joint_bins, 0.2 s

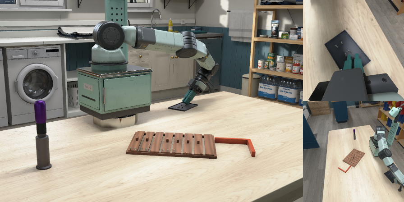R joints -71 95 58 50 -49 96 -147, -39 459 783, -11 -63 -77, -99 16 0, 10. Camera 1345 -840 1243, -77 59 -24, 61 79 1

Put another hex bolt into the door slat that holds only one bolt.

127 129 128 127 128 127 128 27
